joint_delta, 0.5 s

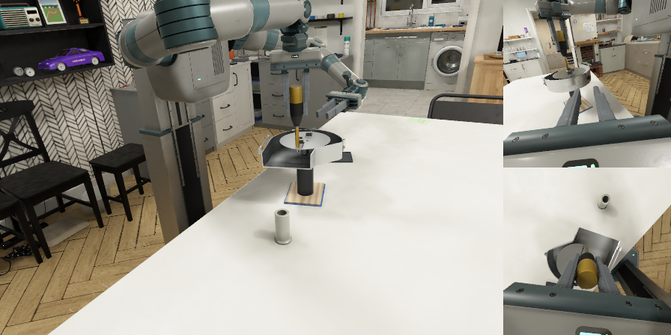R joints 99 31 -91 118 -82 89 -30, 504 -92 301, 0 1 -100, -89 -46 0, 36. L joints 52 67 -80 99 -18 64 -110, 458 220 201, -18 -97 -15, -98 18 0, 30. Torso joints 742. Base. Camera 925 -927 563, -52 74 -42, 83 55 -8

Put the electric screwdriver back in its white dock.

R532537516493539524562490 L504528521425507602494520 B500500500
